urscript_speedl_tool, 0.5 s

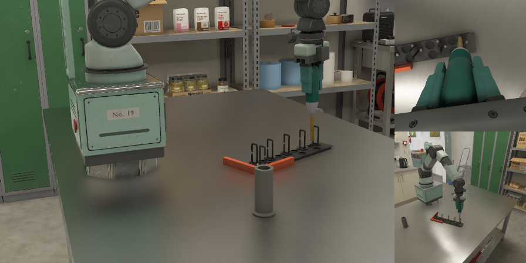R 311 272 1445, 3 100 3, 76 -4 65, 36. Camera 449, -1 26 97, 100 3 0

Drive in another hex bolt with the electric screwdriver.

speedl(in_tool([0.002, -0.004, 0.011, 0.00, 0.00, 0.00]), a=5)
rq_move(185)
